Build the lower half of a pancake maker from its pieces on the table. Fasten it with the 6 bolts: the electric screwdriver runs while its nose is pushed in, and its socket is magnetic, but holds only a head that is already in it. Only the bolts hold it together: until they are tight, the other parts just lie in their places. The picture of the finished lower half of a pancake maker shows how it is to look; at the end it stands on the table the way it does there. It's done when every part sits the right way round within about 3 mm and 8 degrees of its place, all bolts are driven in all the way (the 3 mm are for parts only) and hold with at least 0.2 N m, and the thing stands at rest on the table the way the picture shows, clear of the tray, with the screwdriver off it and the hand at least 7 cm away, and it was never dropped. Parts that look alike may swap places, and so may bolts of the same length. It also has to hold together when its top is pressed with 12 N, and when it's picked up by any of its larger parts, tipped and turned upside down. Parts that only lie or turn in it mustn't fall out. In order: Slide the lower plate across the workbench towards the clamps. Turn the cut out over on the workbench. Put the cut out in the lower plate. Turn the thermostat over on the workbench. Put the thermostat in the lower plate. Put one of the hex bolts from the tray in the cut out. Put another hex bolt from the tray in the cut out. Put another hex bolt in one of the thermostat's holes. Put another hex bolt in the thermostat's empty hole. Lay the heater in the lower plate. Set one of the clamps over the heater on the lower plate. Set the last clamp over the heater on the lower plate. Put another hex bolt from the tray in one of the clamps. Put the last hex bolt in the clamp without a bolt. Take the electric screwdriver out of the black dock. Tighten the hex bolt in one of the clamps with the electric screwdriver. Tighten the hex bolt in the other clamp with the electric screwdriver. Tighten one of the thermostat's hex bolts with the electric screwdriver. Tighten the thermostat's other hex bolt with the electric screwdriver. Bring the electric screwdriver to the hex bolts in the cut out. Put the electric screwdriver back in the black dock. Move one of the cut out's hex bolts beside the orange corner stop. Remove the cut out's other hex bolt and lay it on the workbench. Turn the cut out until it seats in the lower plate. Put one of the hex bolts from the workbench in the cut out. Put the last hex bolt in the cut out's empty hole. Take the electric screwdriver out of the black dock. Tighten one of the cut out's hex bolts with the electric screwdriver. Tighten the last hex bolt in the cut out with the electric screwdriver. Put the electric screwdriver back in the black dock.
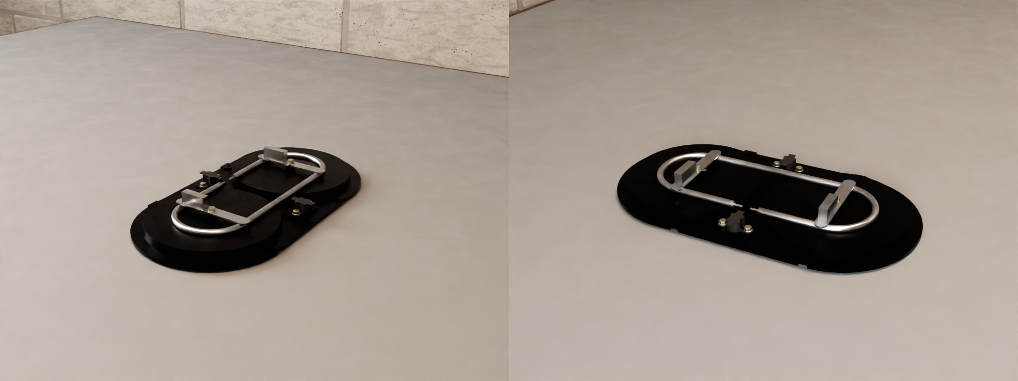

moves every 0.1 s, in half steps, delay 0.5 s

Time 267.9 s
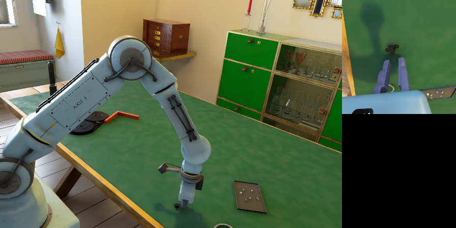C524 R525653420493600501517500599018e479538413

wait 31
R498502500500498498500
R494502499498496498500
R486502500498490496500
R479504504499484492500
R477504503499482490500
R480502502499482492500
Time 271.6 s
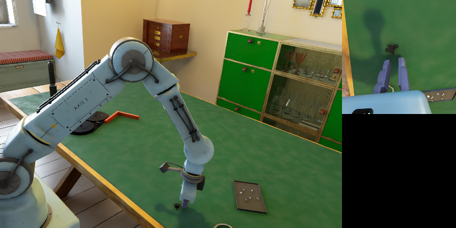C524 R525653420491600502516500599018e479538413

R486504500501486494500
R492508501
R496508500500498498500
R498508500
R500508500
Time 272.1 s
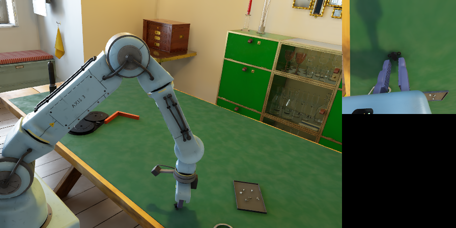C524 R520654420498600500502500600018e476535414

R500508500
hold
hold
hold
hold
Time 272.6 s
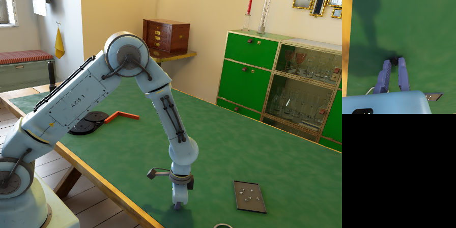C524 R518656420500600500499500600018e476535413

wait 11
R500500500500500500482
hold
hold
hold
hold
hold
hold
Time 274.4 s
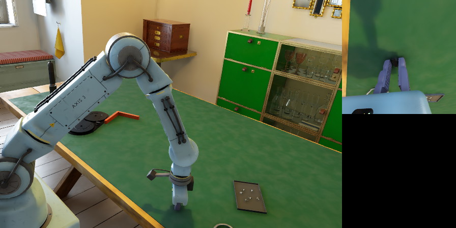C524 R518657420500600500499500600012e477536413

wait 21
R500494500
R500486500
R500472500
R498458502
R488454513500492500500
R475458527500482502500
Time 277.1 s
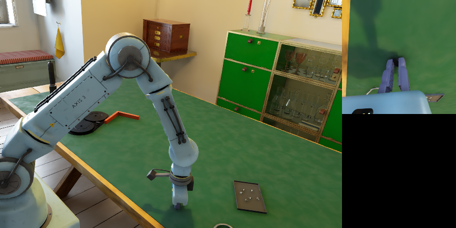C524 R518657420500600500499500600011e477536414

R463474542500474502500
R454490555500468500500
R447500560500464500500
R447500560500464500500
R445500560500464500500
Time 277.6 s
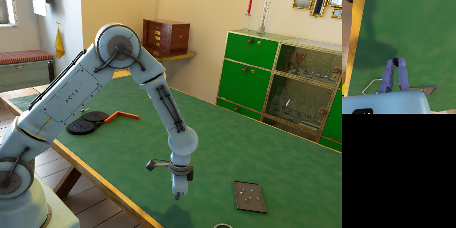C524 R516646423500600500493500600011e469529413

R447498560500464500500
R447498558500464500500
R447500560500464500500
R447500562500464500500
R445500560500464500500
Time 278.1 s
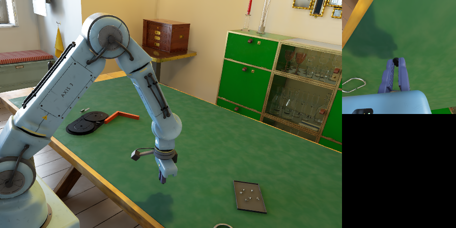C524 R501645439500600500460500592011e461526420

R447500558502466500500
R447500560502466500500
R445500560500464500500
R445502560500464500500
R447500560500464500500
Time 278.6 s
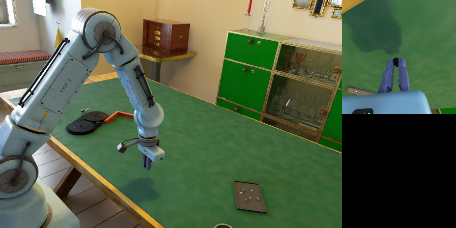C524 R486645456500600500431500573011e454525427

R447500560500464500500
R447500558500464500500
R447498558502464500500
R445498558502464500500
R447500558500466500500
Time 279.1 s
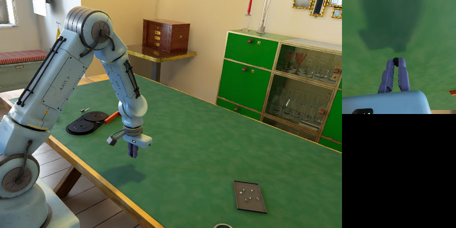C524 R473645471500600500412500548011e449525433

R447502558500466500500
R447502558500464500500
R447500560500464500500
R447500560500464500500
R447498560500464500500
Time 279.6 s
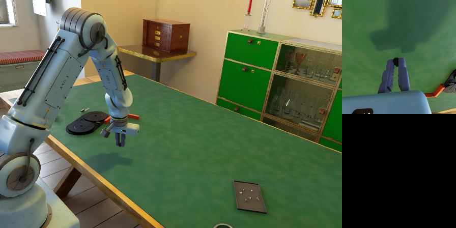C524 R457645489500600500401500512011e442528443

R445500560500464500500
R447500560502466500500
R445500560502466502500
R447500558500464500500
R447500560500464500500
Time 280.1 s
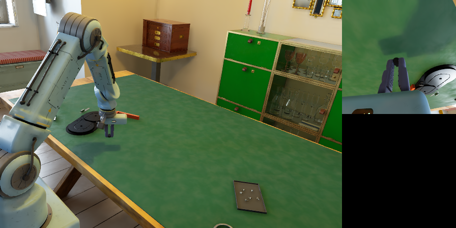C524 R443645503500600500402500481011e438531450

R449500559500466500500
R447500558500464500500
R445500560502464500500
R445502560502464500500
R449502559500466500500
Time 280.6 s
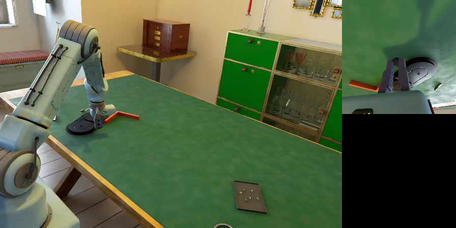C524 R426645522500600500416500446011e432540461

R447500558500466500500
R447498558500464500500
R447500558500464500500
R452508553502468502500
R461520546502474500500
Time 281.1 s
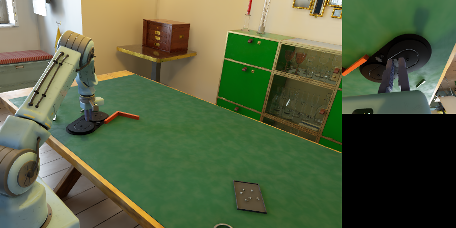C524 R413645536499600500437500423011e427548469

R477530530500484500500
R486536515500492500500
R495530506
R498522502500498500500
R500512500
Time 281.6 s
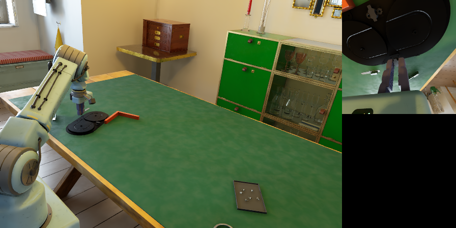C524 R399646552499600500465500406011e419561478

hold
hold
hold
hold
hold
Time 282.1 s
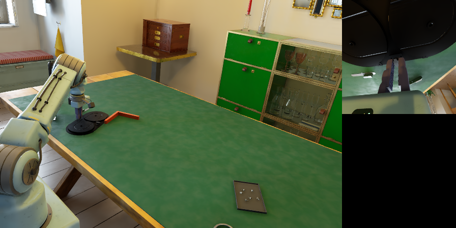C524 R396654555499600500471499404011e415570483

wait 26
R500504500
R502506500
R502506500
R502504500
R500504500
hold
hold
hold
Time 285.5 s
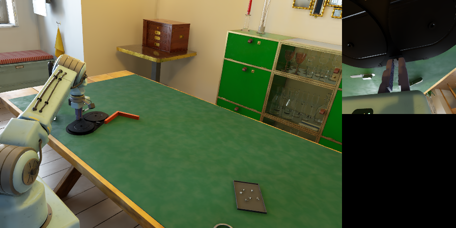C524 R396654555499600499471499404011e416571483

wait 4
R498502502
hold
hold
R498502502502500500500
hold
hold
hold
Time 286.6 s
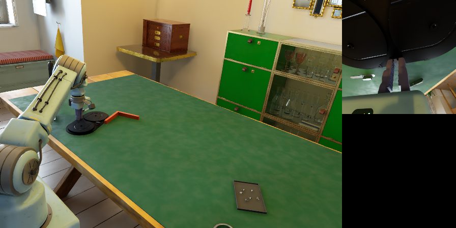C524 R397655555499600500471499404011e416571483

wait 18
R496504500
hold
hold
hold
hold
hold
hold
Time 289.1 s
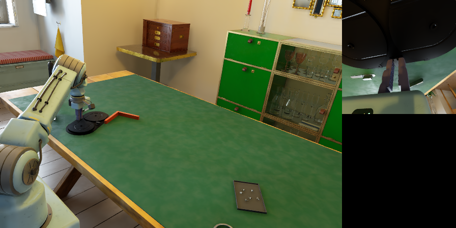C524 R397655555499600500471500404011e415571483

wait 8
R496502502
hold
hold
hold
hold
hold
hold
R496502502500500500514
R496502502500500500507
hold
hold
hold
hold
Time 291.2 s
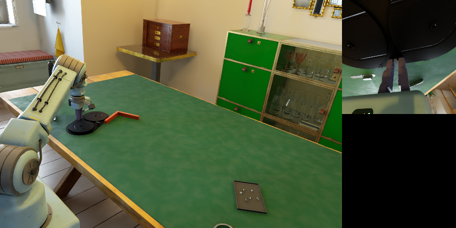C524 R396655555500600500470500404012e415571483

hold
hold
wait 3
R500500498
hold
R500496498
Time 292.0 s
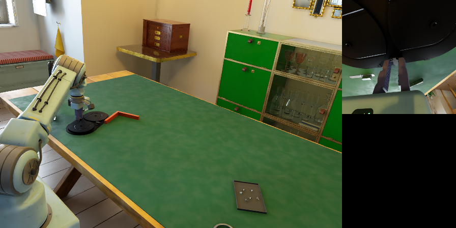C524 R396655555499600500471500404018e415571483

R500492498
R498482498
R498474500
R500466500
R500464500
R500470500
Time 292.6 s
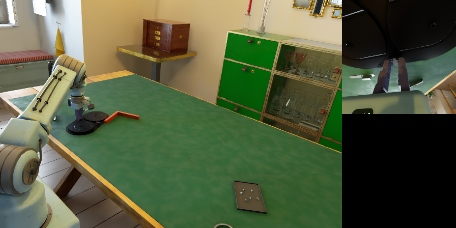C524 R396655555500600500471500404018e415570483

R500482500
hold
hold
hold
hold
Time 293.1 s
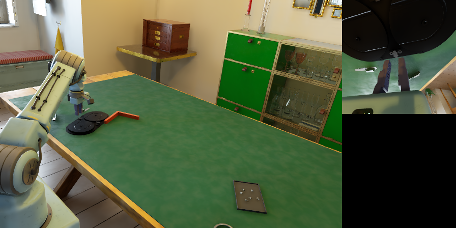C524 R396646555500600500471500404018e415566481

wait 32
R502500500500500500494
R506500497
R515500492
R528498485500502498500
R543500477500504496500
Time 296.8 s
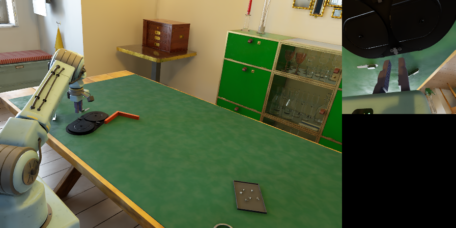C524 R396645555500600500471500404018e415565481

R558500468501504494500
R571500462501506492500
R579498457501506490500
R584498455501506490500
R586498453501506492500
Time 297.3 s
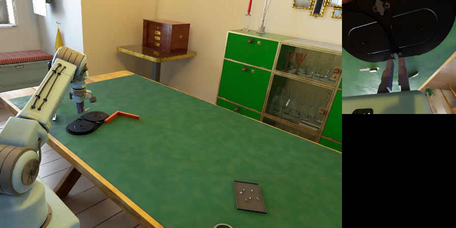C524 R401645552501600500470501405012e417563479

R586500455499506492500
R588500454499506490500
R588500452499506490500
R586498451501506490500
R588500454501506490500
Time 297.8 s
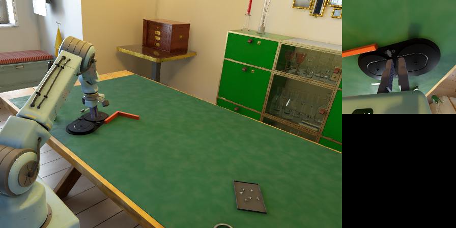C524 R422645541509600501465504407012e427553472

R588498454499506492500
R588498454499506492500
R588498452499506490500
R586498451499506490500
R586498453499504492500
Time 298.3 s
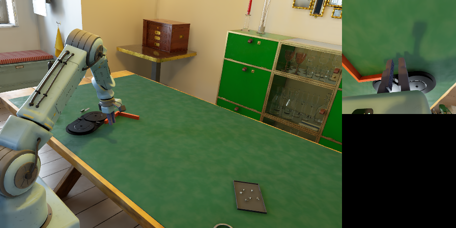C524 R448645527518598501459509409012e437544463

R586498453499504492500
R586500453499506490500
R586500453499506490500
R586498451499506492500
R586498451499506492500
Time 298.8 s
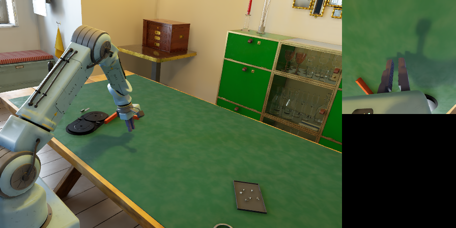C524 R472644514526596499455511411012e445540456

R586500453499504490500
R588500456499504490500
R588500454497506490500
R584500453497506492500
R586500453499504492500
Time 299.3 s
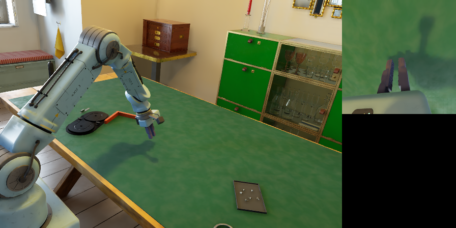C524 R494644502533594497452514413012e451539451

R588498452499504490500
R588498452497506490500
R584500453497504492500e539518478
R586500451499504492500
R588498454499504490500
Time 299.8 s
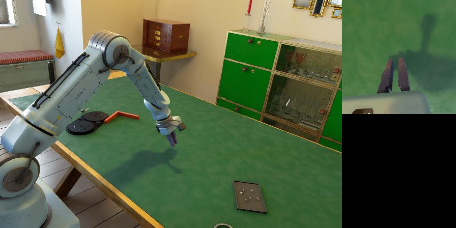C524 R520644488542591493449517416012e461542446

R586498455497504490500
R586498453497504492500
R586498451497506492500
R588498452497506492500
R586498455497504492500
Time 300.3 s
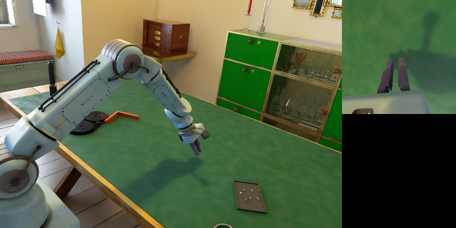C524 R542644476548587490447520418012e470546441

R588498454497504490500
R586498453497504490500
R584500455497504492500
R579500459497502492500
R573500462497502494500
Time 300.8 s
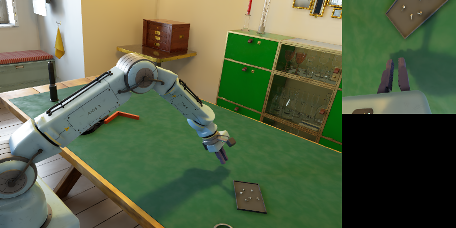C524 R566643464555582485445522419012e480554436

R558498468497502494500
R545500475499502494500
R530500485
R519500490
hold
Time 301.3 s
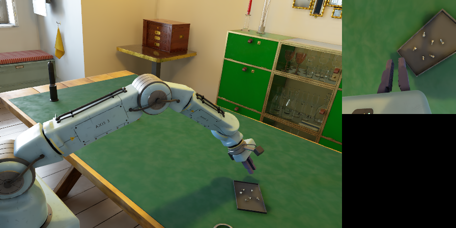C524 R589643451560577480444524421012e491566430

hold
hold
hold
hold
hold
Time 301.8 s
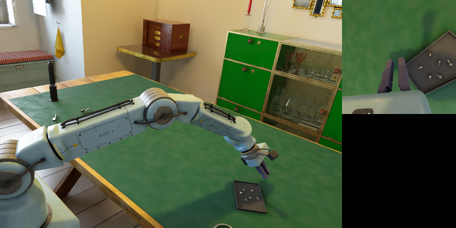C524 R599643446562575479444525421012e497575427

R500500500498502500500
hold
R500500500500500500500
hold
hold
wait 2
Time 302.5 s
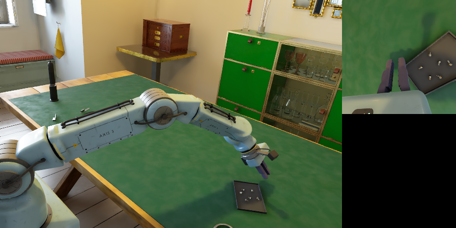C524 R599643446562575478443524421012e497576427

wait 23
R498500502500496500500
R495502506498490502500
R491504509498482504500
R486506515495474506500
R482506516493468507500
R480508518493466509500
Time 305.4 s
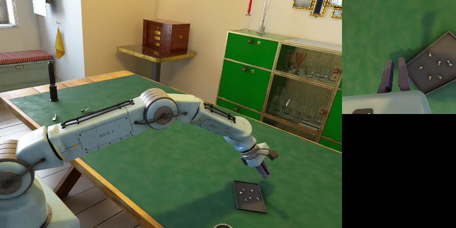C524 R599643446562575479444524421012e497576427

R480508516493466507500
R480510518491464507500
R482508518491464505500
R482508516491466505500
R480508518491466505500
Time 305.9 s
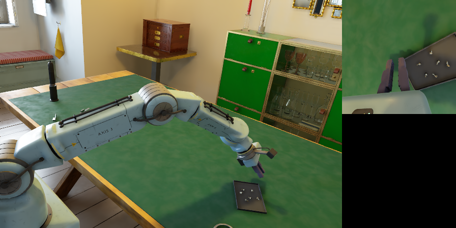C524 R595644450562577489462518409012e496571424

R482508518490464503500
R484506516490466501500
R484506514492470501500
R487504511494478501500
R491502505496486502500
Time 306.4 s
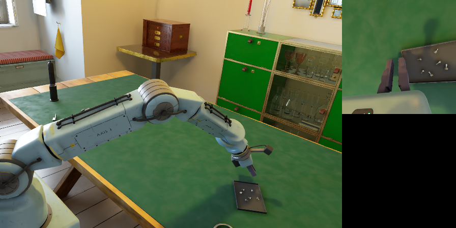C524 R589647455559581505497508400012e497566417

hold
R500500502500498500500
hold
hold
hold
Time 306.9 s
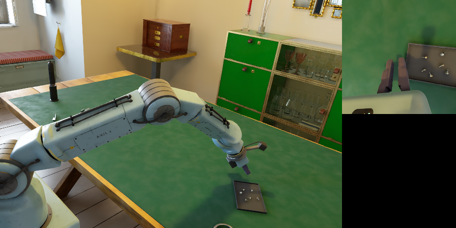C524 R585648458556582513522500402012e497565413

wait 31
R500494500
R500486498500504500500
R501484490500514500500
R500488484500522500500
R500492480500530500500
R501496476500536500500
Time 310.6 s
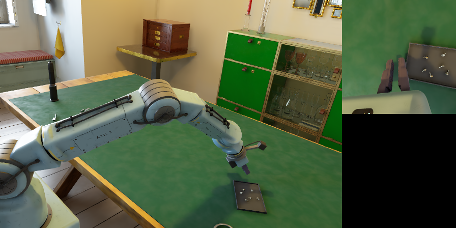C524 R585648459556582513523500403012e497565413

R501498476500536500500
R501498476500536500500
R501498476500536500500
R498498478500536500500
R499498476498536500500
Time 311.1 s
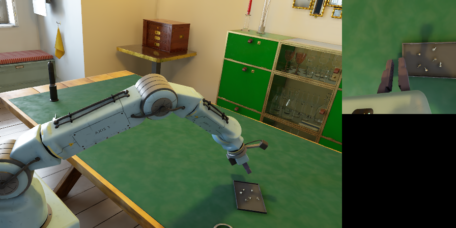C524 R585645454557582500500501400012e495563418

R499500476498534500500
R501500476500534500500
R501498474500536500500
R501498476500536500500
R501500474500536500500
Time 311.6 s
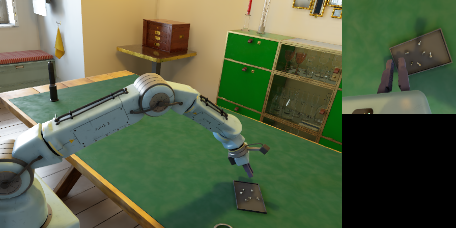C524 R585644448555582483469501405012e493564423

R499500476498536500500
R498502478496534498500
R500508482489528491500
R502516484481522486500
R499522492476512481500
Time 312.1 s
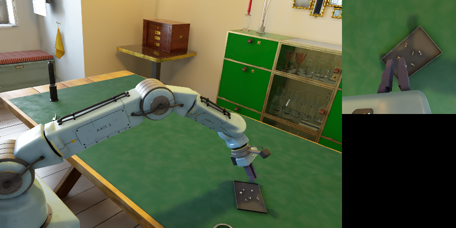C524 R586644440544582464436501423012e494570428

R498524496472504479500
R500524500472500481500
R502522502474500483500
R500514502481500488500e496530520
R498508502489500491500
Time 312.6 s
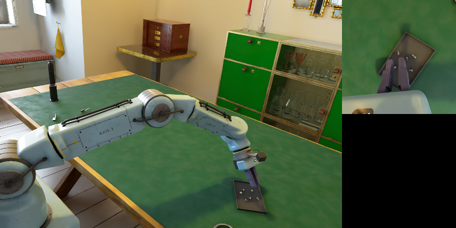C524 R586647436542572445420501440012e494580435

R500504498
hold
hold
hold
hold
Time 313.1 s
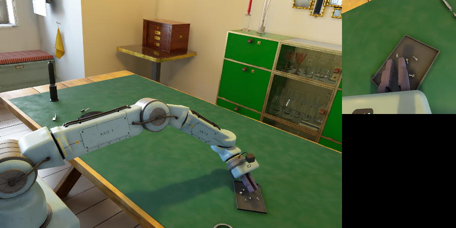C524 R586652436550553432420500441012e492588443

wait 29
R502502498500498500500
R507504495500496500500
R509506491500496500500
R507508489500496500500
R507506489500494500500
R509506489500494500500
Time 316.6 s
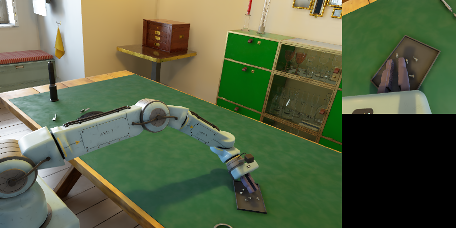C524 R586652436551553432420500440012e492589443

R507506493
R505506494
R502504496
R502506498
R502506498
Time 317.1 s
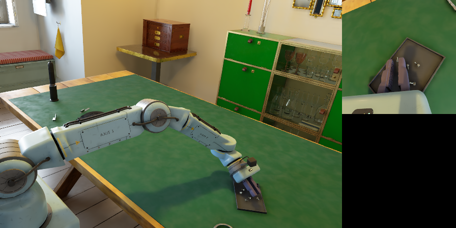C524 R588654433554552435423500436012e493588441

hold
R500502498
hold
hold
hold
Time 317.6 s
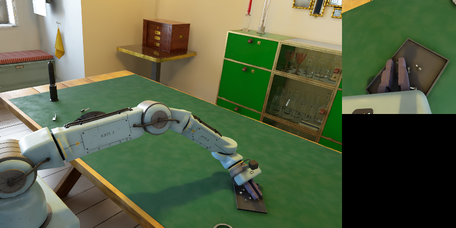C524 R589655432555553435423500436012e493590441

hold
R500502498500500500488
hold
hold
hold
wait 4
